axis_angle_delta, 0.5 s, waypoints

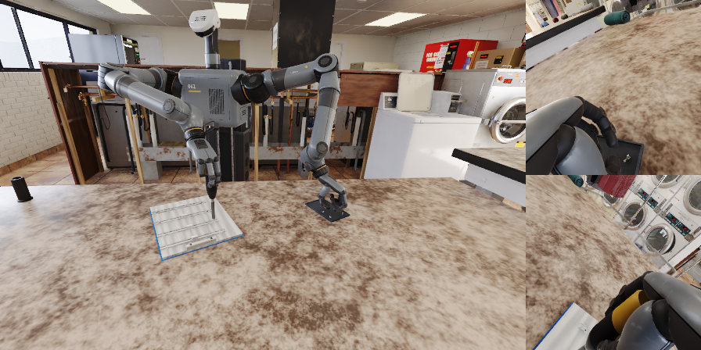R 498 187 926, 1 5 -100, 69 72 4, 27, tips 17 27 123, 26 70 125, 6 70 124, -14 42 56. L 329 582 785, 27 -3 -96, -7 -100 1, 1, tips 18 -34 107, 25 -59 109, 6 -44 75, -13 -40 66. Base. Camera 1150 526 1245, -90 -23 -38, -26 97 2

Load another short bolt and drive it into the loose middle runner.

right position: -0.2 -0.1 -0.6; rotation: 0.53 -0.85 -0.03 0.2; gripper: 1.2; thumb: 0.4 3.3 -1.3; index: 0.0 -1.6 -0.5; middle: -0.1 -1.6 -0.6; ring: 0.0 0.0 0.0
left position: -0.1 0.0 0.0; gripper: 0.1; thumb: 0.0 0.0 0.0; index: 0.0 0.0 0.0; middle: 0.0 0.0 0.0; ring: 0.0 0.0 0.0
base: 0.0 0.0 0.0
